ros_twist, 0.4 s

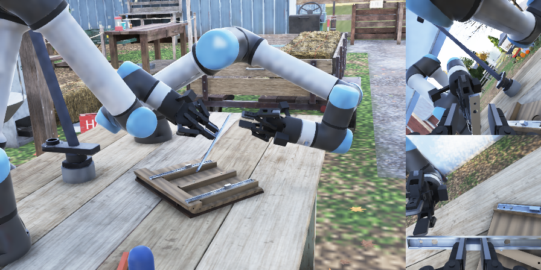R 416 46 163, 79 17 -59, -20 -84 -50, 17. L 511 132 172, -94 -24 25, -34 51 -79, 36. Camera 804 -1100 524, -32 90 -30, 95 32 -5

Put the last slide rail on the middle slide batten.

right_twist: {linear: {x: 0.011, y: -0.049, z: -0.072}, angular: {x: -0.13, y: 1.09, z: -0.20}}
right_gripper: {position: 0.000}
left_twist: {linear: {x: 0.002, y: 0.000, z: 0.001}, angular: {x: 0.00, y: 0.00, z: 0.00}}
left_gripper: {position: 0.036}
